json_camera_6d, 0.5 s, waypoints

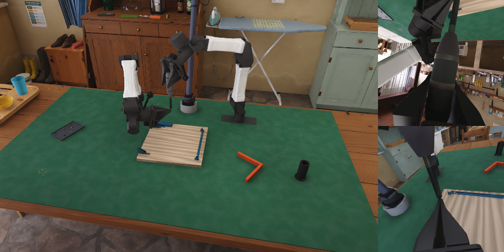R -100 -76 1426, 94 8 34, 24 57 -79, 1. L -105 -191 1328, -62 75 -22, 71 41 -58, 35. Camera 916, 0 -82 -58
{"right": {"position": [-0.100, -0.076, 1.426], "rotation": [0.254, -0.818, -0.517, 0.237, 0.571, -0.786], "gripper": 0.001}, "left": {"position": [-0.105, -0.191, 1.328], "rotation": [0.345, 0.513, 0.786, 0.706, 0.411, -0.577], "gripper": 0.035}}

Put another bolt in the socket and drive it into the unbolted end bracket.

{"right": {"position": [-0.100, -0.077, 1.426], "rotation": [0.222, -0.820, -0.527, 0.238, 0.570, -0.786], "gripper": 0.000}, "left": {"position": [-0.111, -0.196, 1.336], "rotation": [0.464, 0.626, 0.627, 0.299, 0.556, -0.776], "gripper": 0.025}}
